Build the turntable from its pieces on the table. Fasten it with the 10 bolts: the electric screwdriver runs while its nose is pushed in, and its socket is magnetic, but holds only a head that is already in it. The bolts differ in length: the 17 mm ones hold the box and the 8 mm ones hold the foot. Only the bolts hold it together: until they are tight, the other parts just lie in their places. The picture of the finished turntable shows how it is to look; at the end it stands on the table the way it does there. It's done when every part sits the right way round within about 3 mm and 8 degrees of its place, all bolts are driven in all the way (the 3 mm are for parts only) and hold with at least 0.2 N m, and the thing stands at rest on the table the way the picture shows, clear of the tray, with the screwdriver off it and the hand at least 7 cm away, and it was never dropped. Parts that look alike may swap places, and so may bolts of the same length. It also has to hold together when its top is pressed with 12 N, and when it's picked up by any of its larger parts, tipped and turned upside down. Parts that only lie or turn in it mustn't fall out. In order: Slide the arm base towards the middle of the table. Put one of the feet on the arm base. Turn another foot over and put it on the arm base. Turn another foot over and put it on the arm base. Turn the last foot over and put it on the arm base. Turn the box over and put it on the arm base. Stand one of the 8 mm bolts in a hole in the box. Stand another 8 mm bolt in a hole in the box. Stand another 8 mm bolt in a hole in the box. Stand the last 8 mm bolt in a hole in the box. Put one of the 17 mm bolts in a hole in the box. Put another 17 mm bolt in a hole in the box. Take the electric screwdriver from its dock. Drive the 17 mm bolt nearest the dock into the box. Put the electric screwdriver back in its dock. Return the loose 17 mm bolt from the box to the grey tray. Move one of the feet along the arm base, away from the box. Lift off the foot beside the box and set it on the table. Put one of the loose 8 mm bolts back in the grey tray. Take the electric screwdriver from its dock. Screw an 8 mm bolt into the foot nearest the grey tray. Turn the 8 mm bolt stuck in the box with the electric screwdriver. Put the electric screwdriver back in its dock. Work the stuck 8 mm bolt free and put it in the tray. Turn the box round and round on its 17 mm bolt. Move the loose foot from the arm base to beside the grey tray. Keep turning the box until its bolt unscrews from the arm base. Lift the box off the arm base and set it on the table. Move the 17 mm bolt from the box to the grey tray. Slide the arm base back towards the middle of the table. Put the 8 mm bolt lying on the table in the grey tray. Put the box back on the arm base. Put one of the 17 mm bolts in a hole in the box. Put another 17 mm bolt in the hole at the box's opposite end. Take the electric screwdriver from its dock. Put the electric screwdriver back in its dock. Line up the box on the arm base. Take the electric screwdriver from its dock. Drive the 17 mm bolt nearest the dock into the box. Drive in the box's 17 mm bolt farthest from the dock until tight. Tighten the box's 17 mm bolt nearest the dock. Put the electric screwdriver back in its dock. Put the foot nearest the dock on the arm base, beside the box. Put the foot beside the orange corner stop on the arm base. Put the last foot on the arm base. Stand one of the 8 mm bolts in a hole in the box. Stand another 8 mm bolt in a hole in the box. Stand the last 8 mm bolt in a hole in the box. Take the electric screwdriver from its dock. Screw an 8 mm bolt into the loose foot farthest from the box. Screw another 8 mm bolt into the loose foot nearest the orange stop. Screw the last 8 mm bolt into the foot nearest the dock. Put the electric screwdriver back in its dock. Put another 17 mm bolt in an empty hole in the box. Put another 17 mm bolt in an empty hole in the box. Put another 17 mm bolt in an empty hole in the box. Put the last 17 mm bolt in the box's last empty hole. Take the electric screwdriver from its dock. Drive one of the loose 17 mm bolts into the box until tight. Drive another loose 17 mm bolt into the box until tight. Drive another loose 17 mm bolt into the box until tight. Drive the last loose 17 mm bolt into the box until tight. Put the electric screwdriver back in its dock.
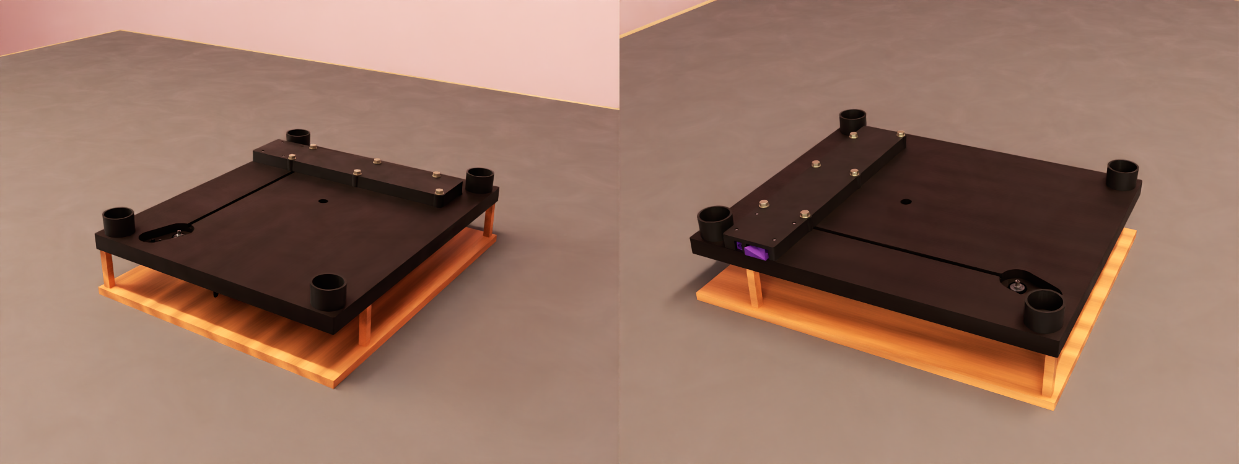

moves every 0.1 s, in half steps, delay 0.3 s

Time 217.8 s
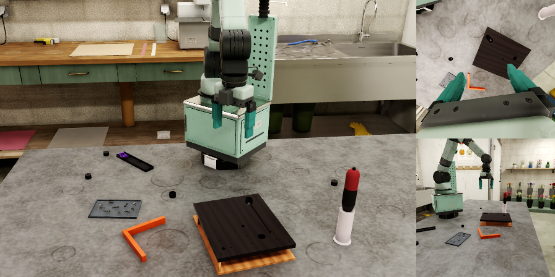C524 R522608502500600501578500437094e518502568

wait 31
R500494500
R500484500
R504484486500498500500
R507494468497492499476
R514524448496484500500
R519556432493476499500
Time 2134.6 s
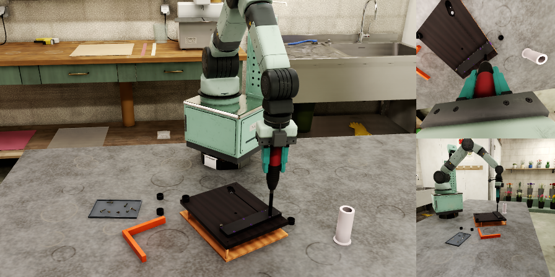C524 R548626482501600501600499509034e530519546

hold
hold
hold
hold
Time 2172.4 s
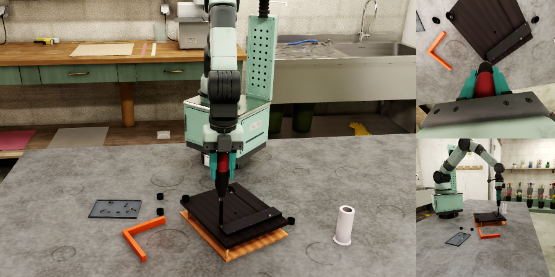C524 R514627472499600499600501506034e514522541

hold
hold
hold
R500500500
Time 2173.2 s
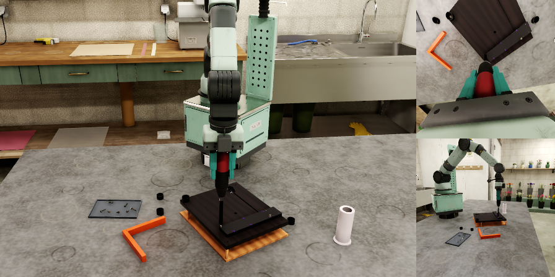C524 R514627472499600499600501506034e514523540

hold
hold
hold
hold
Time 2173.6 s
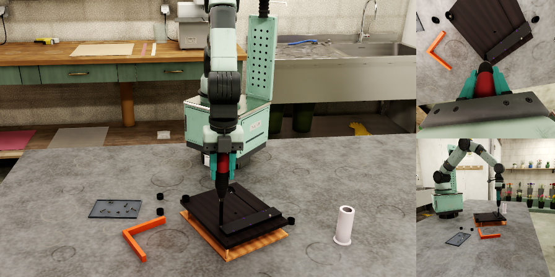C524 R514627472499600499600501506034e514523540

hold
hold
hold
hold
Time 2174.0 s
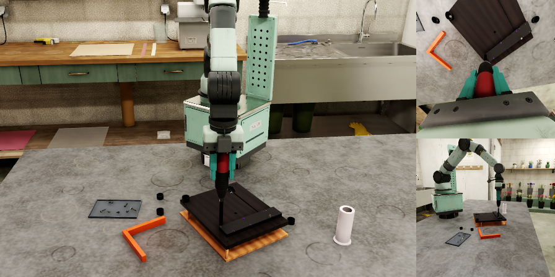C524 R514627472499600499600501506034e514523540

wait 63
R500500500
R501504502
hold
R501506502
hold
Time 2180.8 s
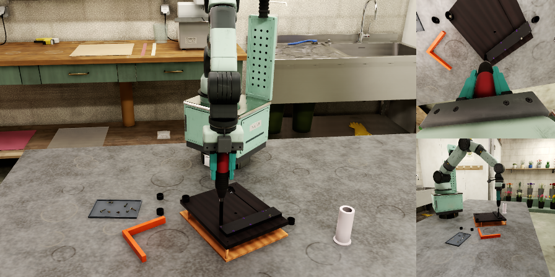C524 R514627472499600499600501506034e514523540

hold
hold
R499506503
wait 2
R501506502503500501500
hold
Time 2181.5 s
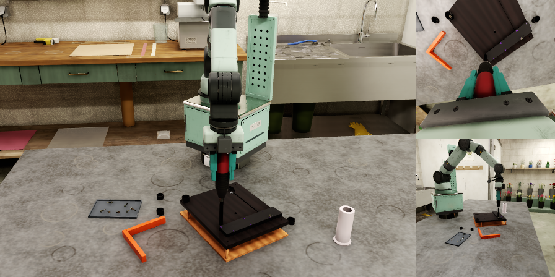C524 R514627472499600498600501506034e514523540

hold
hold
hold
R499508503
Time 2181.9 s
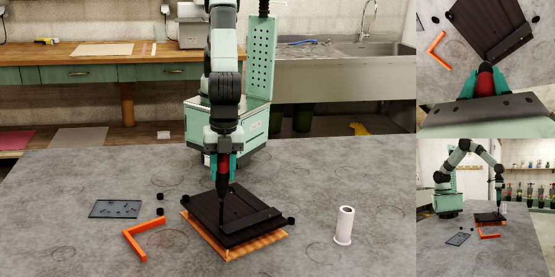C524 R514627472499600499600501506034e515523540

hold
hold
hold
hold
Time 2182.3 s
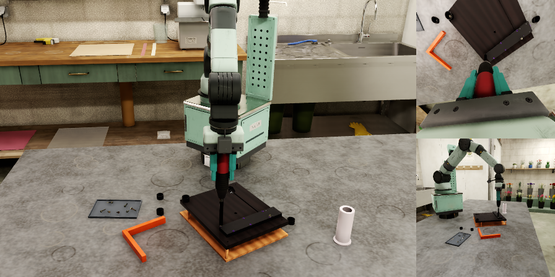C524 R514628472499600499600501506034e515523540

hold
hold
hold
hold
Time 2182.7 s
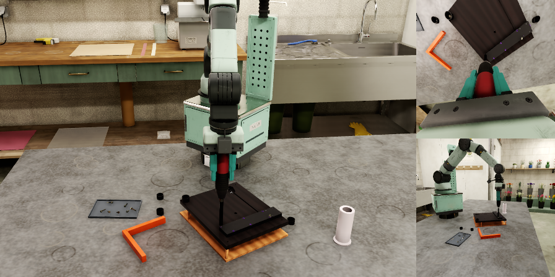C524 R514628472499600499600501506034e515523540

hold
R499508503
hold
hold
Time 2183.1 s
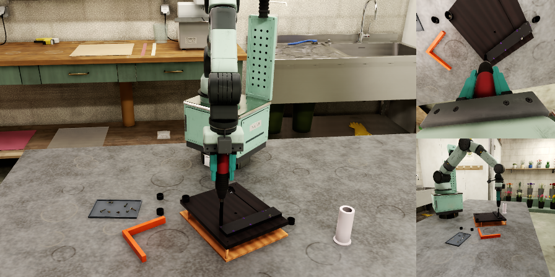C524 R514628472499600499600501506034e515523540

R501506502
hold
hold
R499508503
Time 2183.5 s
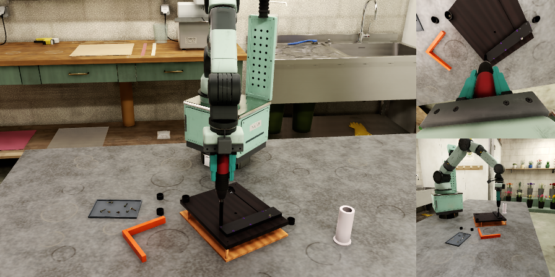C524 R514628472499600499600501506034e514523540

hold
hold
hold
hold
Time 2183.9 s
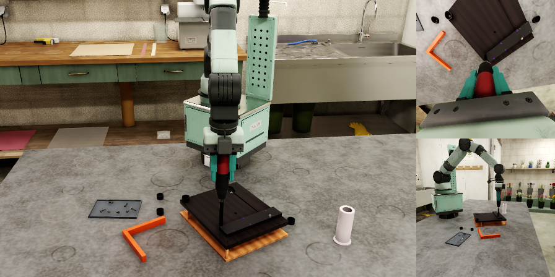C524 R514628472499600499600501506034e515523540

hold
hold
hold
hold
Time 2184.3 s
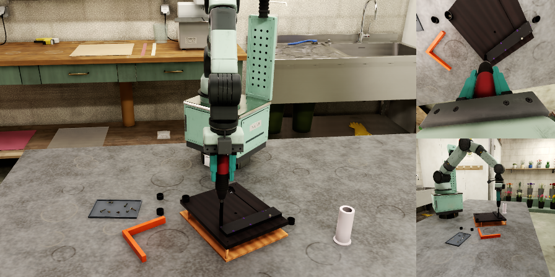C524 R514628472499600499600501506034e515523540

R499508503
hold
hold
hold
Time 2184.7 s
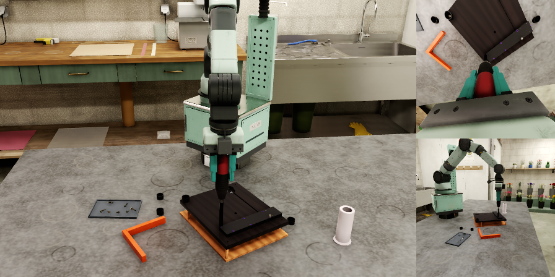C524 R514628472499600499600501506034e515523540

hold
hold
hold
hold
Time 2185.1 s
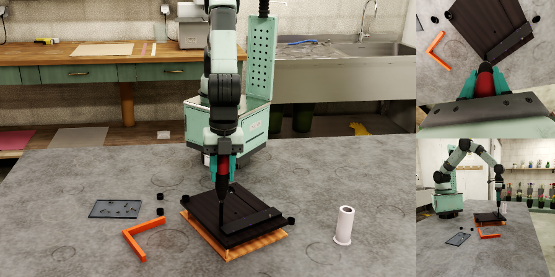C524 R514628472499600499600501506034e514523540

R501508502
hold
hold
R499506503
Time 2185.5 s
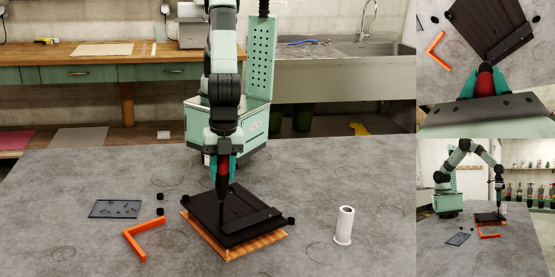C524 R514628472499600499600501506034e514523540

hold
R499508503
hold
hold
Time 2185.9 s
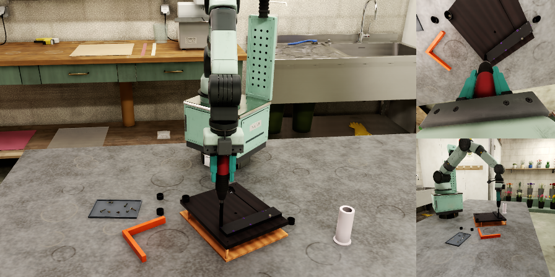C524 R514629472499600499600501506034e515523540

hold
hold
hold
hold
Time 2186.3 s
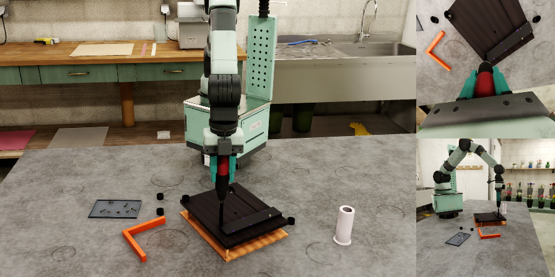C524 R514629472499600499600501506034e515523540

hold
hold
hold
hold
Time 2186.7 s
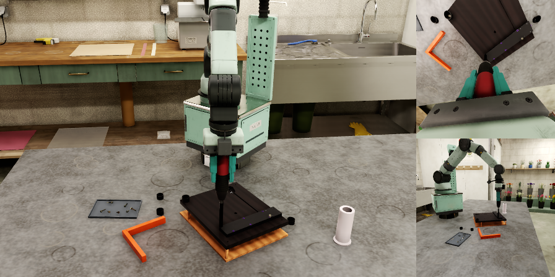C524 R514629472499600499600501506034e515523540

hold
Re470506496
hold
hold
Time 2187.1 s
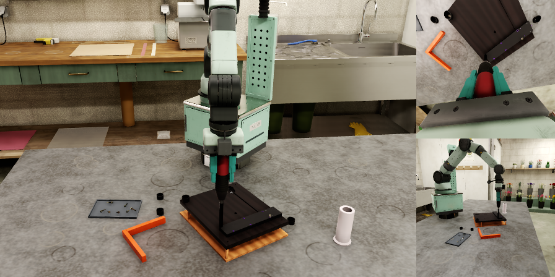C524 R514629472499600499600501506034e515523540

hold
hold
R499508503
hold
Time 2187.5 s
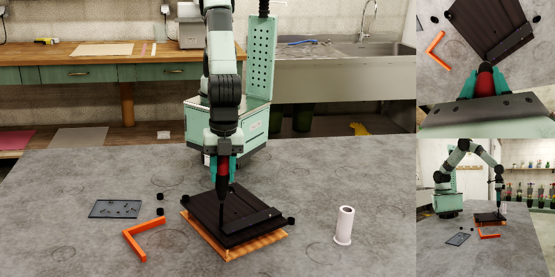C524 R514629472499600499600501507034e511524540

hold
hold
hold
hold
hold
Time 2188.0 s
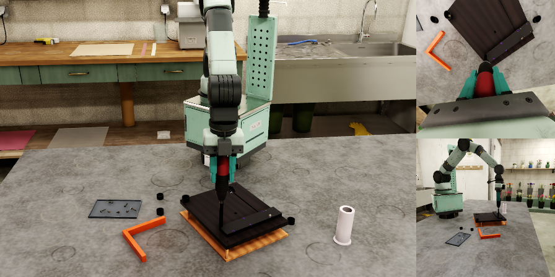C524 R514629472499600499600501507034e511524540

hold
hold
hold
hold
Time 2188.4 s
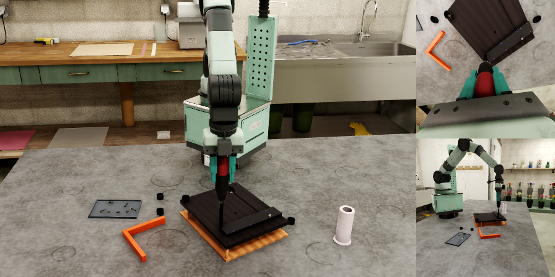C524 R514629472499600499600501507034e511524540

hold
hold
hold
hold
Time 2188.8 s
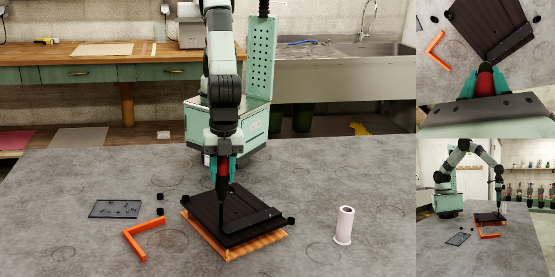C524 R514629472499600499600501507034e511524540

hold
hold
hold
hold
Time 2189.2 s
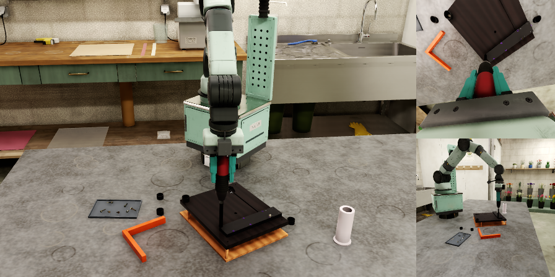C524 R514629472499600499600501507034e511524540

hold
hold
hold
hold
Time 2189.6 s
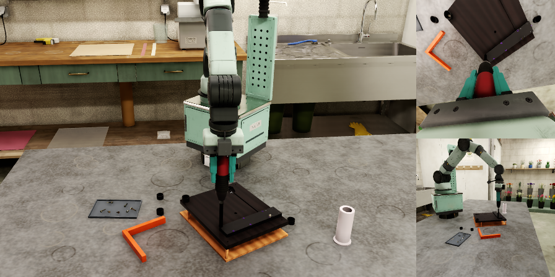C524 R514629472499600499600501507034e511524540

hold
hold
hold
hold
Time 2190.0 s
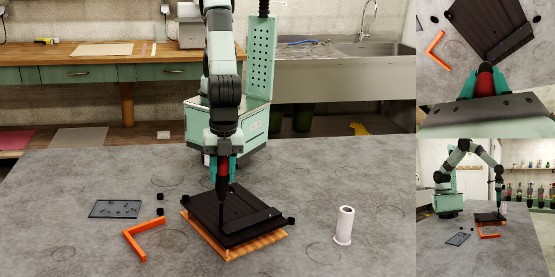C524 R514629472499600499600501507034e511524540

R500506500
R500506500502496499500
R501500497
R502486499500496500500
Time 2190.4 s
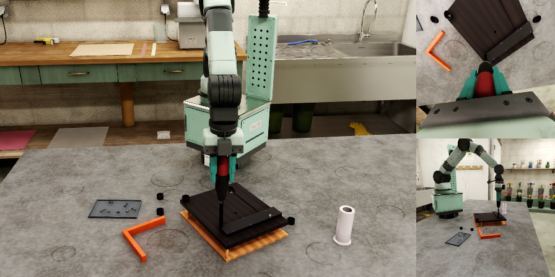C524 R514629472499600499600501507034e511524539

R502476499
R502478499500500500500
hold
R500498500
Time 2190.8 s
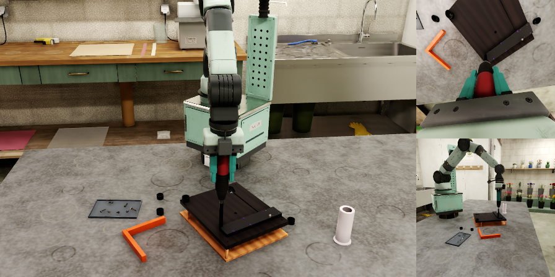C524 R514627471499600499600501509034e511523540

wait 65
R500496500
R500490500
R505484502
R523478508
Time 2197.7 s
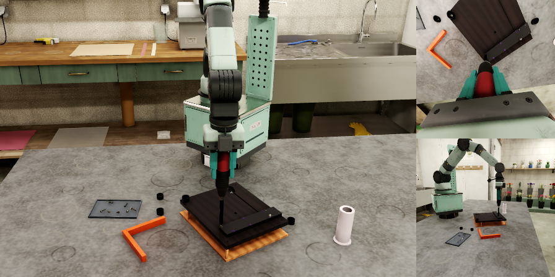C524 R514626471499600500600501509034e511523540

R546480516
R571488524
R587498532500502500500
R598500536
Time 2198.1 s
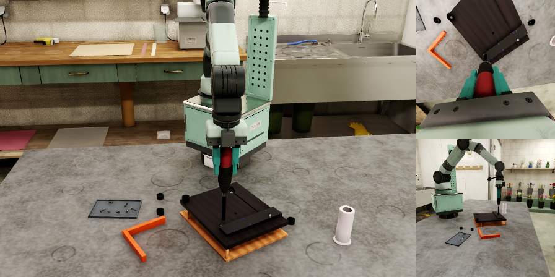C524 R521622474499600500600501509034e513520543

R596502536499504498500
R586500530
R569504525
R545514514
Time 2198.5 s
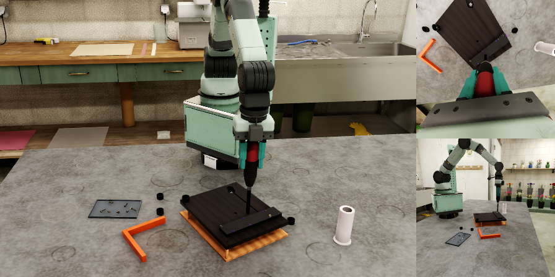C524 R538622480499600499600501507034e522517546

R523520508
R508514502
hold
hold
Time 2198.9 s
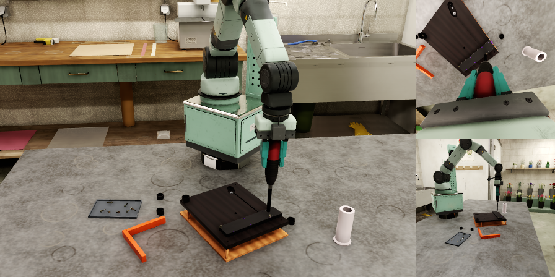C524 R548625483499600499600501507034e527518546

hold
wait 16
R500498500502500499500
R501498497
R501500497
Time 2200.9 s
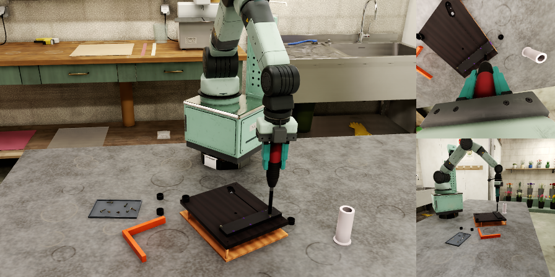C524 R548626483500600499600500507034e527518546

R499504498
R500506500
R500506500
R500504500
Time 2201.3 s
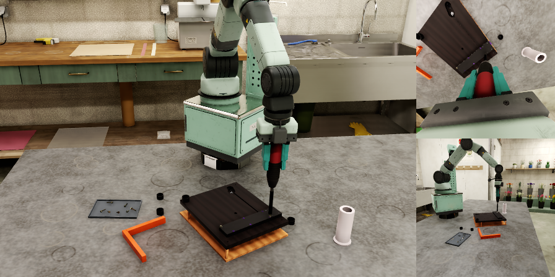C524 R548626483500600500600500507034e527519545

hold
hold
hold
hold
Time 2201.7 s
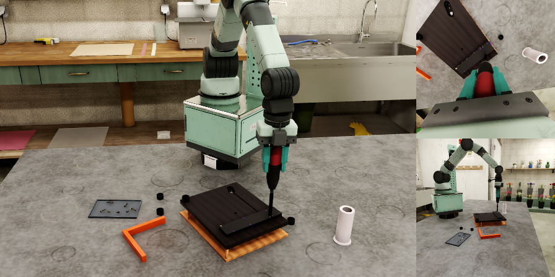C524 R548628483500600500600500507034e527519545

hold
hold
hold
hold
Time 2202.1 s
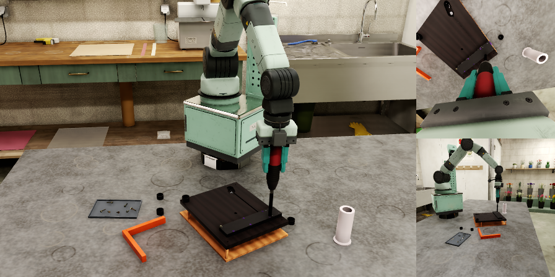C524 R548628483500600500600500507034e527519545

hold
hold
hold
hold
